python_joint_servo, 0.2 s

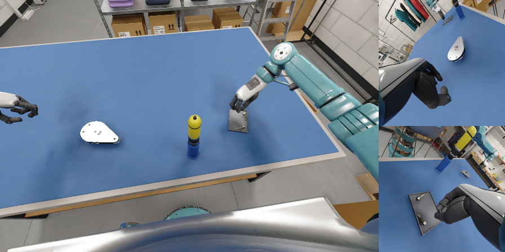R joints 57 40 -41 71 91 -92 -86, 509 -268 811, 0 0 -100, -23 97 0, 5, tips 15 38 124, 21 57 125, 4 58 125. L joints 65 48 -20 38 80 -97 -92, 530 500 864, 0 0 -100, -36 93 0, 9, tips 17 -30 107, 18 -64 108, 7 -44 74. Torso joints 256. Base. Head -8 58. Camera 157 -10 1295, 52 -7 -85, -14 -99 0
right.servo_j([0.987, 0.695, -0.718, 1.239, 1.595, -1.607, -1.501])
right.gripper.move(0.005)
right.move_thumb(0.015, 0.038, 0.124)
right.move_index(0.021, 0.057, 0.125)
right.move_middle(0.004, 0.058, 0.125)
left.servo_j([1.128, 0.845, -0.348, 0.665, 1.403, -1.700, -1.601])
left.gripper.move(0.009)
left.move_thumb(0.017, -0.030, 0.107)
left.move_index(0.018, -0.064, 0.108)
left.move_middle(0.007, -0.044, 0.074)
torso.move(0.256)
base.move(0.000, 0.000, 0.000)
head.move(-0.141, 1.013)

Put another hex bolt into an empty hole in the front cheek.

right.servo_j([1.011, 0.708, -0.705, 1.275, 1.611, -1.641, -1.458])
right.gripper.move(0.000)
right.move_thumb(0.015, 0.040, 0.124)
right.move_index(0.021, 0.056, 0.124)
right.move_middle(0.004, 0.056, 0.125)
left.servo_j([1.132, 0.843, -0.350, 0.659, 1.402, -1.702, -1.604])
left.move_thumb(0.017, -0.030, 0.106)
left.move_index(0.017, -0.064, 0.108)
